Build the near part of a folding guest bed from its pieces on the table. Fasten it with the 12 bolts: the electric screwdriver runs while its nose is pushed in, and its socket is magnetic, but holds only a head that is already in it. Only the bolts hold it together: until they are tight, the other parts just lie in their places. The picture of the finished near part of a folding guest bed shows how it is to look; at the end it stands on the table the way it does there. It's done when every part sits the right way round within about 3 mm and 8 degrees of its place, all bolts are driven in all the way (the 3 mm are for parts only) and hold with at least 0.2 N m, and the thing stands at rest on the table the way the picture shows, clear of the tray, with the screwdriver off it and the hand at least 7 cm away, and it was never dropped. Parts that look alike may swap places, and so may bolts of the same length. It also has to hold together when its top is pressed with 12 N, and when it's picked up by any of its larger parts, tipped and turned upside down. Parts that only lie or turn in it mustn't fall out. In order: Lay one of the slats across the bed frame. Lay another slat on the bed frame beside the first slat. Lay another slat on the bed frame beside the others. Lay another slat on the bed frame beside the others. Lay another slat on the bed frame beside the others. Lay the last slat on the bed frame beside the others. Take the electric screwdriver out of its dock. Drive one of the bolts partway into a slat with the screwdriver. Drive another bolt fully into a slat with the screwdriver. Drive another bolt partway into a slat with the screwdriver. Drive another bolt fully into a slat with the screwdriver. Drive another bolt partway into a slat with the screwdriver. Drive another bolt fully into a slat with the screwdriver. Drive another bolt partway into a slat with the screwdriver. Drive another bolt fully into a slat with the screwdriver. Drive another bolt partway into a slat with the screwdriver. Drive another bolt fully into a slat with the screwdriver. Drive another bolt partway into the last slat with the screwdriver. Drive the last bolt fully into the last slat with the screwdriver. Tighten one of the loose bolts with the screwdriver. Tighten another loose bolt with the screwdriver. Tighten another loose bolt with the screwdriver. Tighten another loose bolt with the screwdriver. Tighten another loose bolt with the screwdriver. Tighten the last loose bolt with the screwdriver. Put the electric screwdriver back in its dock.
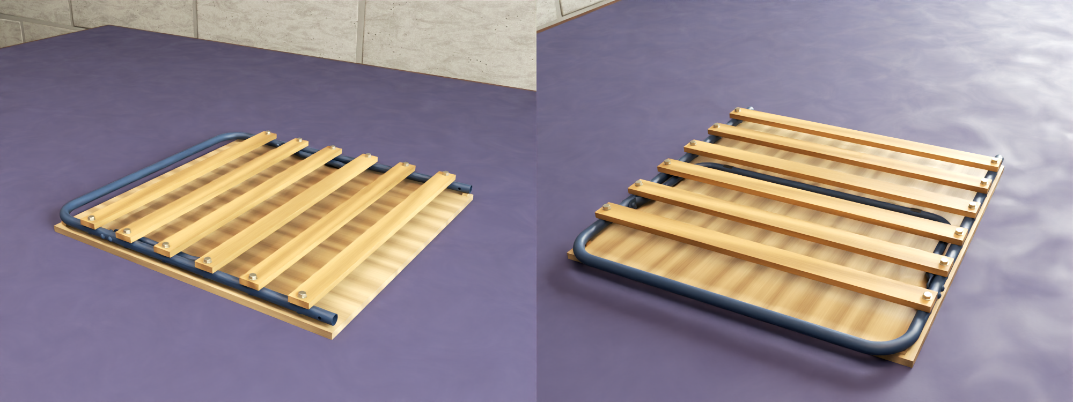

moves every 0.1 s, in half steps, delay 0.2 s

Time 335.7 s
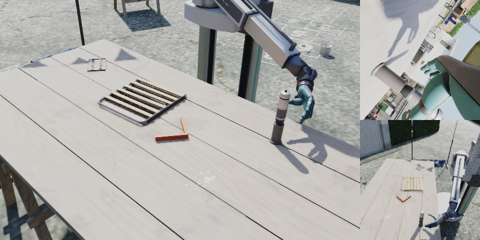C534 R611685539416514447554512417093t515490622i521603619m504605623r487605619l472602598e625661608

hold
hold
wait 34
R494498498
R486498491
R474498483
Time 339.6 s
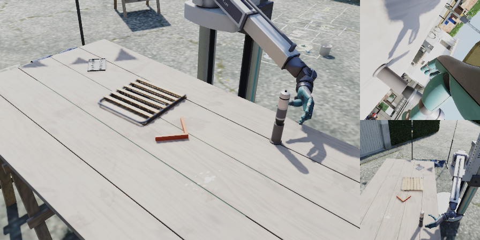C534 R611685539416515447554512417093t515490622i521603619m504605623r487605619l472602598e625662608

R460498474
R452498468
R446498467
R448498467
R448498467
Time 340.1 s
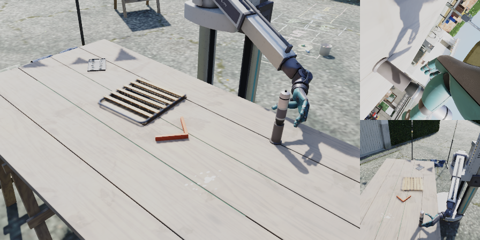C534 R604685534416515447554512417093t515490622i521603619m504605623r487605619l472602598e619662603

R453498471
R461498478
R472500484
R481500489
R486500493
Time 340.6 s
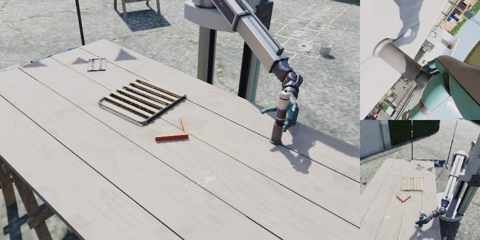C534 R592685526416515447554512417093t515490622i521603619m504605623r487605619l472602598e609662596

hold
hold
hold
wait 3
R494498498
R492500497
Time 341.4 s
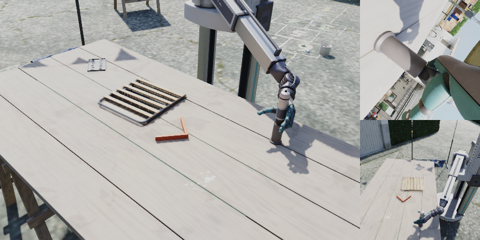C534 R589685525416515447554512417093t515490622i521603619m504605623r487605619l472602598e606662595

R491500495
R489500494
R489498494
R491498497
hold
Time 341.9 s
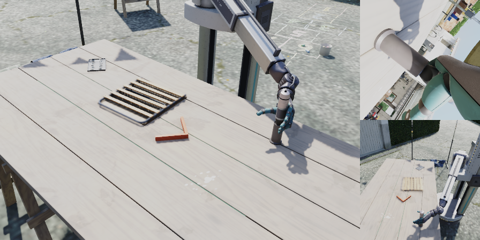C534 R588685524416515447554512417093t515490622i521603619m504605623r487605619l472602598e605662594

hold
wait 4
Rt501501501i500497501
Rt505514503i500477503m501488501r500496502
Rt512536501i500446490m501460496r500476503l501487506
Rt516554492i498437463m501434470r502437486l503459505
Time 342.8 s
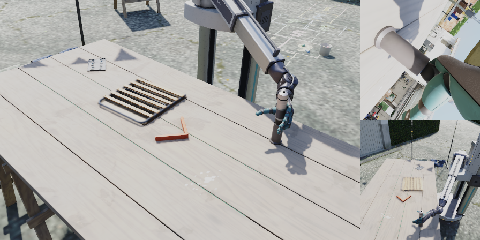C534 R587685523416515447554512417093t515490622i521603619m504605623r487605619l472602598e604662594

Rt513557480i497457454m501441453r504429456l507436484
Rt507534485i498483466m501469464r506454451l509445462
Rt503516489i499496487r503484467l505470465
Rt500513492i500497490m500498495r500497488l502493480
R499500502500500500500t498510493i500497491m500498495r500498492l503496484
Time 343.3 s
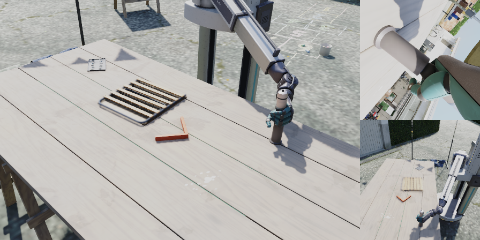C534 R587685523416515448554512417000t535551612i519535586m505532584r492529585l479537587e604662594

Rt498507495i500497490m500498494r500498491l503496483
Rt499506495i500497490m500498493r500498489l503496482
R501496503t499504497i500497489m500498492r500498488l504496481
R501484503t499505497i500497488m500498491r500499488l504497480
R501466504t499505497i500497487m500498490r500499488l504497479
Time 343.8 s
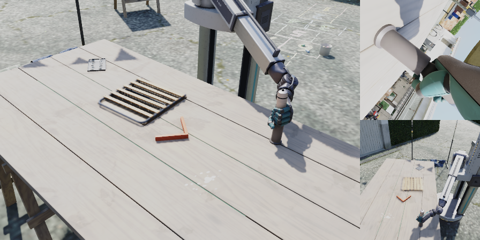C534 R587685523416514448553512416000t535561604i519534582m505530580r491527578l479532577e604662593

R501448503t498506497i500497486m500499490r500499487l504497478
R500438500t498506496i500498485m500499490r500500486l504498477
R500434500t498506496i500498485m500499489r500500485l504498475
R499438502t498506496i500498484m500500489r500500484l504498474
R500438500t498506496i500498483m500500488r500500483
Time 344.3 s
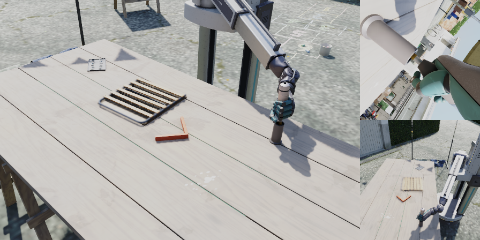C534 R587676523416514448554512417000t535563603i519533579m505529577r492526576l480532576e604655594

R500440500t498506497l504498473
R500448500t498506497i500499482m500500488r500501482
R499462502i500499481m500500487r500501481l503498472
R496472499t498506497
R496482499i500499480m500501487r500501480l503498471
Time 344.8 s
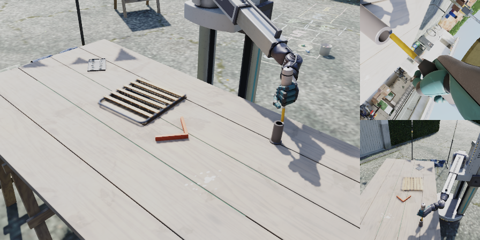C534 R587661523416514447554512417000t535565602i519533578m505529577r492526575l480531575e604642595

R496490501m500501486
Rl503498471
Ri501499479m500501486r500501480
R498498499501500496500l502498471
Rm500502485r500501479
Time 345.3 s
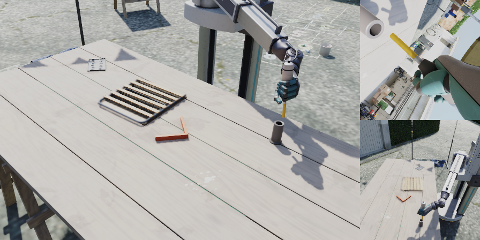C534 R587658523416514448554512417000t535565602i519533577m505529576r492526575l480531575e604638595

R496498499501500498500t497505496
Ri500499478m500502484l502498471
hold
Rr500501478l503498471
Ri500498477
Rt497504498m500502483
hold
Ri500498476
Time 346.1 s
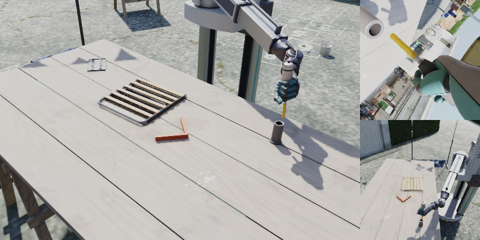C534 R587658523416514448554512417000t534566601i519532577m505529576r492525574l480530575e604638595

Rr499500477
Rt498504498
hold
Ri500498475r500501477l503498473
hold
hold
Rt497505498
Rl504498473
hold
hold
Rr500501476
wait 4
Rt498506496
Rr501501476l503498473
hold
hold
hold
Rl502498473
Rr500501475
Rm500502483
hold
Rt497506496
hold
hold
Rt498505496
R492498506
R478498514503502497500
R459500528506504496500
R436500544507504492500
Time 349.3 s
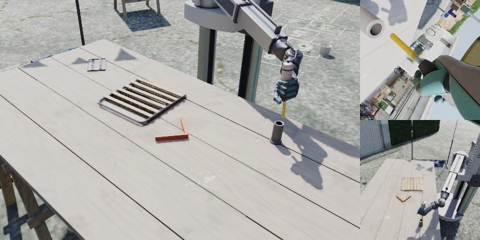C534 R586658524416514448554512417000t535566601i519532577m505528575r492525574l479530575e604638595

R420502555509506493500r500500475
R413504561511508493500t499504498
R413504563511508491500
R413504563511508491500
R413504563511508491500t498504498
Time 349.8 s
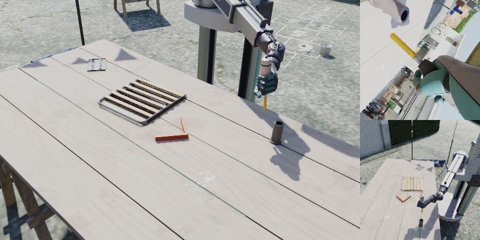C534 R569659537415522453551515415000t535566601i519532576m506528575r492524574l479530575e590635605

R413506563511508491500r499501475
R412506565510508491500t499504499
R412506565509508493500
R410506564511510493500i500499477
R410504564511510491500
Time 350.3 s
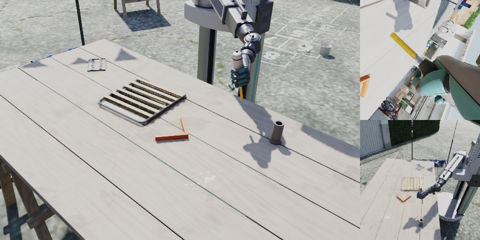C534 R546661554414531460547519414000t536564602i519531576m505528575r492524573l479530574e572632620

R408504564511508491500t498506496
R409506562511508491500r500502476
R406508557511508491500
R405508550511510493500t498506496
R402508540511510493500
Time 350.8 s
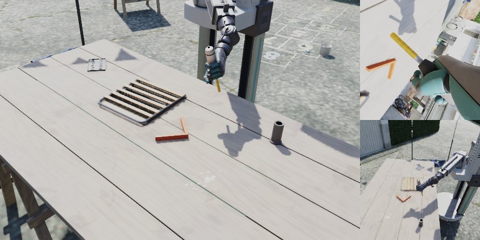C534 R523664571414540469542524413000t536564602i519531576m505528575r492524573l479529574e553628633

R400508531511508491500r500502477
R398508526511508491500t498506496m501503484
R395508527511508491500
R395506529511508493500l503498473
R397506534509508493500t498506497
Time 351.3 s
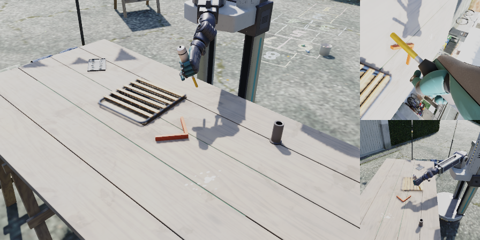C534 R497667581415548480538530413000t536565601i519531576m506528575r492524573l479529574e533626639

R400506539509508493500
R400506544509508493500r500502478
R401506548508508494500t498507496m500503484
R403506553508508494500l504499473
R406506557508508494500
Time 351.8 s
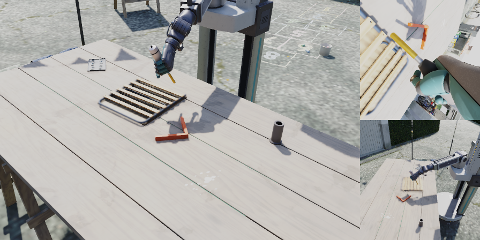C534 R471669592417554489534535413000t536565602i519531575m506528575r492524573l479529574e512625642

R410504560508506494500
R413506563508506494500i500499478
R416506566509508493500r500502479
R419508569509508493500l503498473
R421508574508506494500
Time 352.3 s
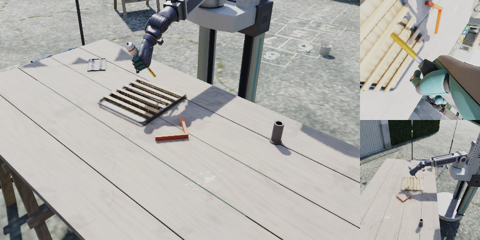C534 R448672608419559498532540414000t536565602i519531575m506528575r492524573l479529574e492624651

R425506578508506494500
R427506583508508494500
R433506585510508495500
R436506588511508493500
R440504589509508493500r501502480
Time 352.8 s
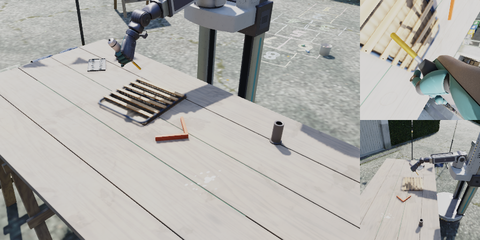C534 R428674628423563506529544415000t536565602i519531575m506528575r492524573l479529574e475623663

R443506592509508493500
R447508592510506495500
R449506592510508495500
R447506592511508493500r500502480
R445506591511508493500m500503485
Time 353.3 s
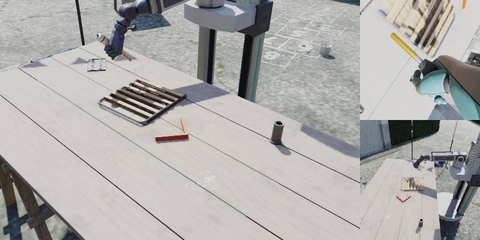C534 R413676652427566516527550418000t536565602i519531575m506528575r492524573l479529574e462623678

R440508589511508493500r500502481
R435508583511508493500t498507495i501500479
R434508575511508493500
R438508563509508493500
R448506548508506494500
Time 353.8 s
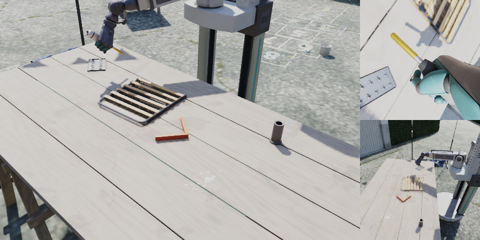C534 R398679676432568526525555420000t536565601i519531576m506529575r492524574l479529574e447623692

R462502531505504498500
R474500521504504499500r499503481
R483500511503502499500t498506497
R489500507i500500479
Rr500502482
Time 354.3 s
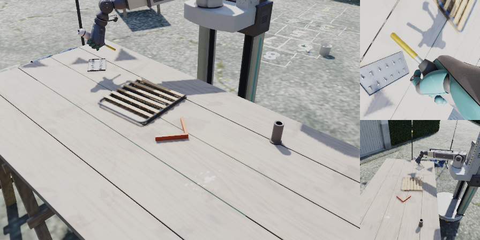C534 R388680686435569532524558422000t536566601i519531576m506529575r492524574l479529574e435624698

hold
hold
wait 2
R500498500498500499500
hold
hold
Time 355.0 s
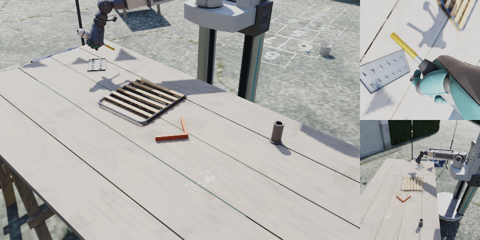C534 R387681687435569532524559423000t536565601i519531575m506529575r492524574l479529574e433624699

hold
Rr500503482
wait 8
Rt498506497
Ri500500480
hold
hold
Rm500503484
hold
hold
hold
Ri501500480
hold
Rl503498474
hold
Rr500503483
hold
hold
Ri500500480
Rt498507496
hold
hold
hold
hold
hold
Rr500502482
hold
hold
hold
Rl503499473
R497494501499504502500
R491490507498506506500
R485486518497512514500
R478482528497518520500t497507496
R476480534498522525500
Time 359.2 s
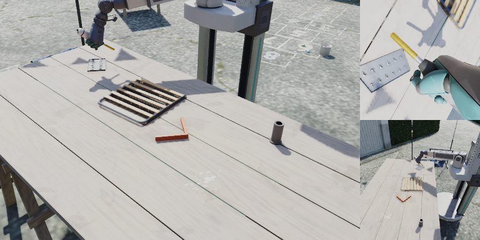C534 R386680688435568533521558422000t536565602i519531576m505529575r492525574l479529574e434624699

R475482536499524527500
R475486536499524527500
R477488536499524527500
R481492536497526528500
R484494535497526528500
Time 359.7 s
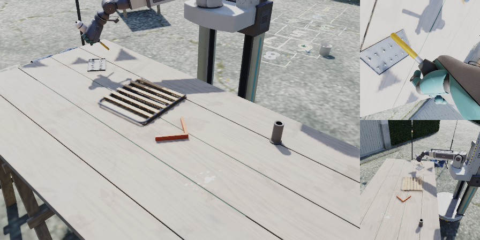C534 R379675697429554546493559420000t536565602i519531576m505529575r492525574l479529574e438625703

R484496533498524529500
R487500531498524529500i501500481
R488504530499524527500
R490510530499524527500
R490512528499526527500
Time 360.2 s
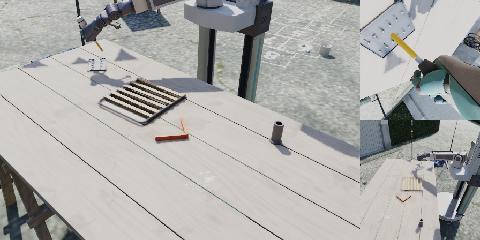C534 R375674708430537561460551424000t536565602i519531576m505529575r492525574l479529574e442632705

R495516528497526527500m500502484
R495520526497524527500t498506495
R495524526499524527500
R497524522500522525500
R497522516499520521500
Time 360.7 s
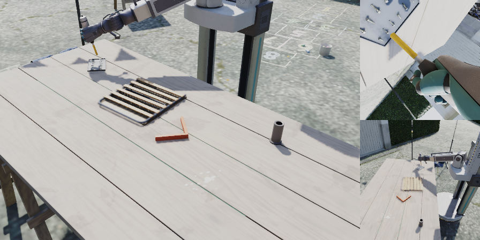C534 R373677717439522576433537435000t536565602i519531576m505529575r492525574l479529574e443644704

R498518512499516516500
R499514508499510510500t498505498
R501508504500506506500
R499504504m501502484
R499502502499502502500
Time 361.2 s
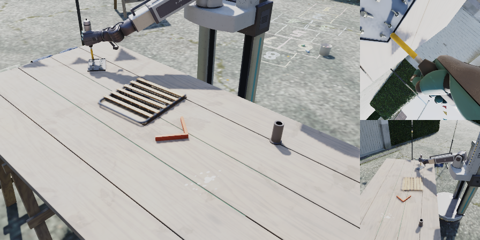C534 R372682721448512585418523447000t536566601i519531576m505529575r492525574l479529574e442655701

R500500500498502499500l504499473
Ri500500481
hold
Rl503499473
hold
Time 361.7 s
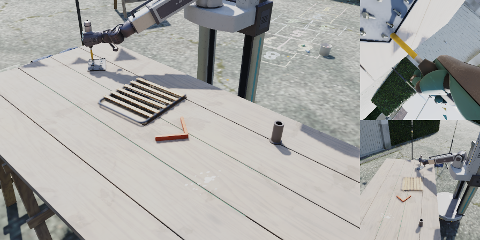C534 R372682722450510586417522449000t536565602i519531575m506529575r492525573l479529574e441657701

hold
Rm500502484r499502482
hold
hold
Rr500502482
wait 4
R500502500
R503506499
R503508499t498505497
R501506498
Ri501500482
Rr501502482
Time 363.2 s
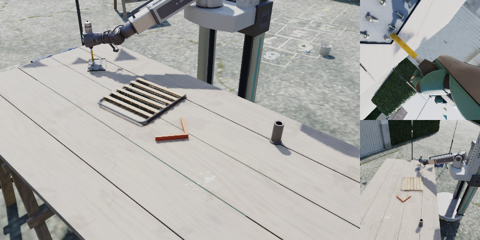C534 R373684722450510586417522449000t536565602i519531575m506529575r492525573l479529574e441658701

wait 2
Rl503498474
Rr500502482
R500500500
hold
R500502500
R498504499
hold
R500502500
R501502498i500501482
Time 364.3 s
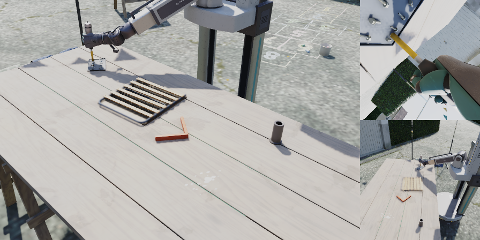C534 R373685722450510586417522449000t536565602i519531576m506529575r492525573l479529574e441659701

R501502498
R501502498
R500502500r499502482
R500498500l503499473
hold
hold
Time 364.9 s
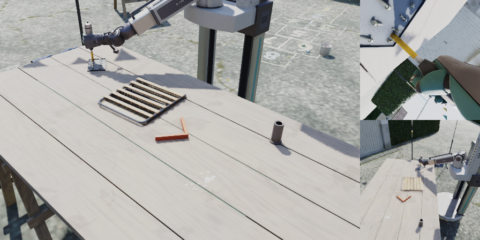C534 R373685722450510586417522449000t536565602i519531576m506529575r492525573l479529574e441659701

hold
Rr500502482
hold
hold
Rl504499473
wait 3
Rr501502482
Rl503499473
hold
Ri501500482
hold
hold
Rm500502483r500502481
hold
R500496500
R499486502
R500480506
R504486514499500497500
R504496518r499502481
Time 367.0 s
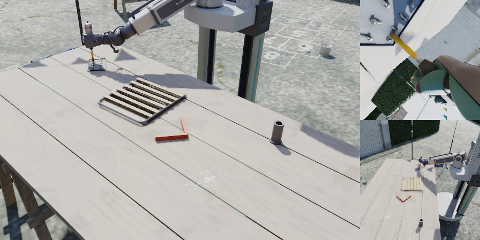C534 R373684722450510586417522449000t536565602i519531575m505529575r492525573l479529574e441658701

R502502511
R499506502
R498508499
R500506500
Rt497505498
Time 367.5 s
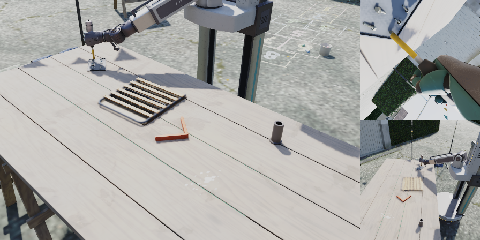C534 R374683725450511586417522449000t536565602i519531575m505529575r491525573l479529574e442657704

R501500498r500502481
hold
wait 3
Ri500500482r501502481
Rt498506496
hold
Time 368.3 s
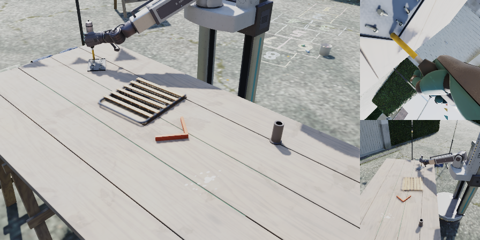C534 R374684725450511586417522449000t536565602i519531575m505529575r492525573l479529574e442658704

hold
R498500499498502499500m501502484
R502500501498512499500
R504500501500524500500
R505500504500532500500r500502481
R507500505501536498500
R508500503501538498500
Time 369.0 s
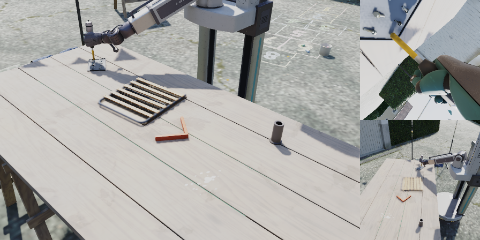C534 R375684726460511591412522458000t536565602i519531575m506529575r492525573l479529574e440658701

R508500503500540500500
R506500502500540500500
R506500500500538500500m500502484l502498474
R505500498500538500500
R507500498502538501500r499502481
